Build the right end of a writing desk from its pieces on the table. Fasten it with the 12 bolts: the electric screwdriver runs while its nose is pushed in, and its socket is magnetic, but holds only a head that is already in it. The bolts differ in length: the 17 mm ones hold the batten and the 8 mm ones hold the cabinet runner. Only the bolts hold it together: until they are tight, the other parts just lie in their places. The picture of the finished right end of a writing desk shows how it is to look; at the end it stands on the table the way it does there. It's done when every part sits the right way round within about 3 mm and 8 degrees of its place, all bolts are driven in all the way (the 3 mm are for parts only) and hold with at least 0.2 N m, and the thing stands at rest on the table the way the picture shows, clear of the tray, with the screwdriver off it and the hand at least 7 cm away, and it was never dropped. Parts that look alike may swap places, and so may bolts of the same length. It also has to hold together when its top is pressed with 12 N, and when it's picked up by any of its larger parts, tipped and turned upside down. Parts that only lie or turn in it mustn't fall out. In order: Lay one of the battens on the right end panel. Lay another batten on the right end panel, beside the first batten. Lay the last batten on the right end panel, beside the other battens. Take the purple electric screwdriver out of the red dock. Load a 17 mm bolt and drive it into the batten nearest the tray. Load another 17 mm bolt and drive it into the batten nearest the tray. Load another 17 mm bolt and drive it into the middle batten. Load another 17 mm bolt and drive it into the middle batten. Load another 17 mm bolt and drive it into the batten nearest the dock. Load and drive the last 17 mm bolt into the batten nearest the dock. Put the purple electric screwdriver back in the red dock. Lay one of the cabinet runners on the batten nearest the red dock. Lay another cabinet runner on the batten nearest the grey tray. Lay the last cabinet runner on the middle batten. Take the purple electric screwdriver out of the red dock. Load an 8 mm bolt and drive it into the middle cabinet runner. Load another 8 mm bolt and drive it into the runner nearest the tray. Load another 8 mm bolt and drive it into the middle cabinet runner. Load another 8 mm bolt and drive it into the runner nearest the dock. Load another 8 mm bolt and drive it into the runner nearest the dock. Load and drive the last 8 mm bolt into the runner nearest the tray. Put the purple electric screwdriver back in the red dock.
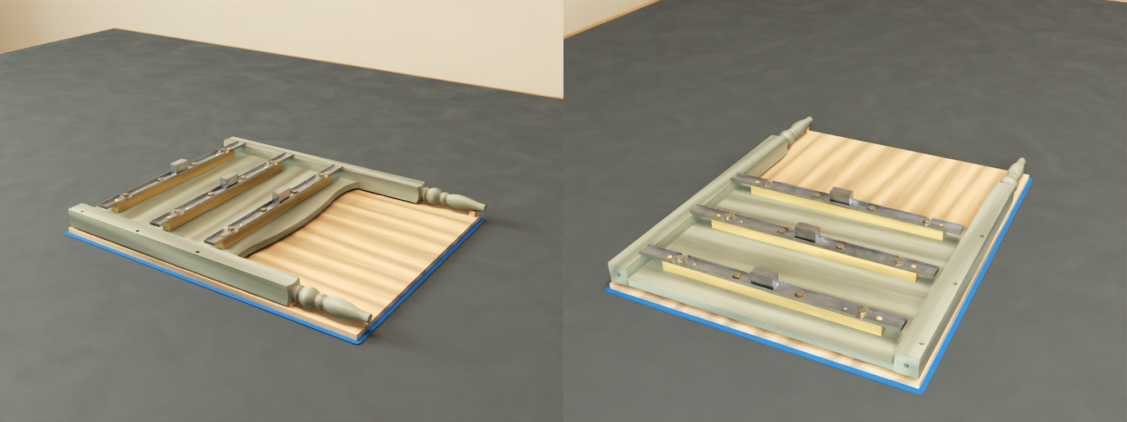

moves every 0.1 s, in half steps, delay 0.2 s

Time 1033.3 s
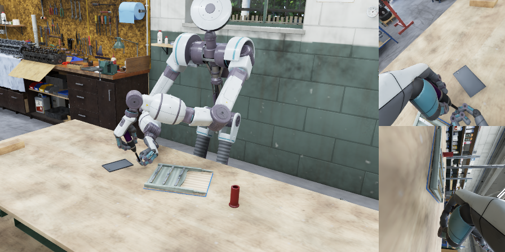C519 R438701669442553439564483425000t524551633i528566635m509554586e433668833 L427666659531590532572456553023t521470653i536428654m511424654e540631672

Rt500505497m500501499 L491484487495488496500
Ri500496498m500500498 L489486491498496499500t505464488
Rt501506497m500500498 Lm496523488
Ri501495498m500500498
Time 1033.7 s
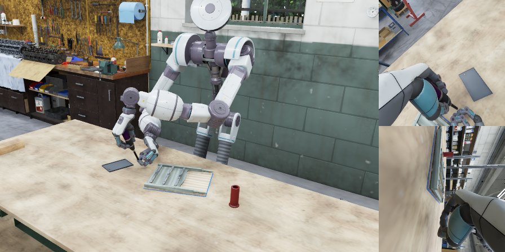C519 R438701669442553439564483425000t524551633i528565634m509555585e433668833 L425663656530590532565456562023t521470653i536428654m511424654e537626670

Rt501507496i501494497m500500498 Lm498522489
Rm500500498 L501498498t503465488i497514495m504515492
Rt501508496i501494497m500500498 Lt501466488i497515494
Ri501493496m500501498 Lt499466488m504516491
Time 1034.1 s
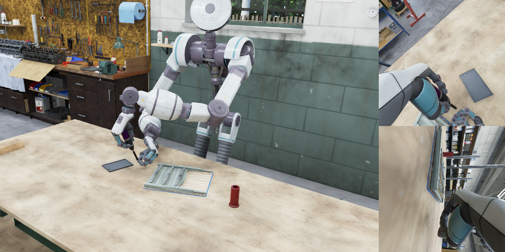C519 R438701669442553439564483425000t524551633i528565634m509555583e433668833 L425663656530590532565456562020t524468653i535427654m503428653e537626671

Rt502509495m500501498 Lm502519490
Li495514494
Li495513495m500522489
hold
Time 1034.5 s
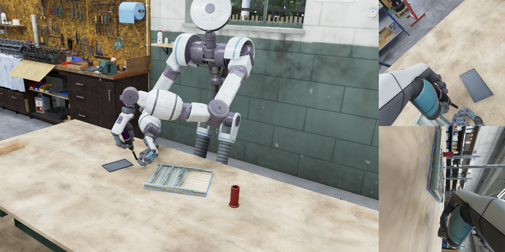C519 R438701669442553438564483425000t524552633i528565635m509556580e433668833 L425663656530590532565456562022t522468653i536428654m508424654e537626670

Li496514495
Lm498522488
hold
Li495513495m498523488
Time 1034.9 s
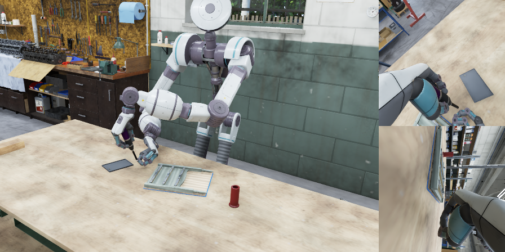C519 R438701669442553439564483425000t524552633i528565635m509556580e433668833 L425663656530590532565456562022t522469653i536428654m510424654e537626670

Lt502467488m499522488
Rm500500499 Lt502466488
hold
hold
